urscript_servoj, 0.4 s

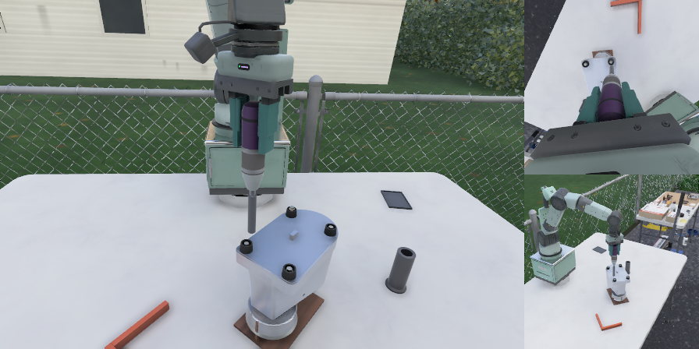R joints 20 27 32 86 -15 70 -128, 503 -14 393, 0 0 -100, -62 -78 0, 37. Camera 924 -43 551, -89 10 -45, 9 100 4
servoj([0.3548, 0.4787, 0.5564, 1.5052, -0.2591, 1.2268, -2.2316])
rq_move(156)

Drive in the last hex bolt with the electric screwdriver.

servoj([0.3458, 0.2894, 0.6079, 1.7108, -0.1749, 1.1915, -2.1622])
rq_move(183)
